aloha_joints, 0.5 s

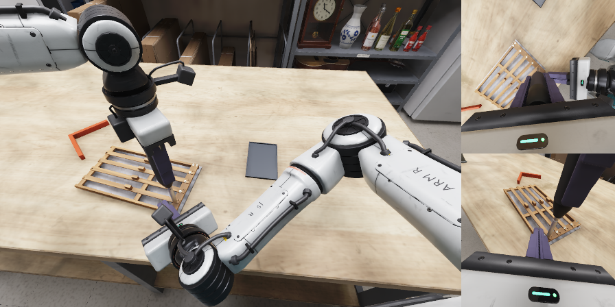R joints 74 5 -115 117 5 -83 -77, 412 110 37, 75 39 -54, 47 -88 0, 1. L joints 108 27 -102 102 105 -83 10, 432 85 154, 0 0 -100, -88 -47 0, 36. Torso joints 295. Base. Camera 148 -13 502, 66 -11 -74, -16 -99 0
[1.882, 0.469, -1.780, 1.775, 1.833, -1.453, 0.182, 0.28, 1.287, 0.091, -2.014, 2.045, 0.079, -1.452, -1.339, 0.01, 0.295, 0.000, 0.000, 0.000]

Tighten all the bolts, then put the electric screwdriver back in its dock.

[1.901, 0.469, -1.758, 1.763, 1.856, -1.483, 0.175, 0.21, 1.286, 0.090, -2.013, 2.044, 0.088, -1.448, -1.341, 0.04, 0.295, 0.000, 0.000, 0.000]
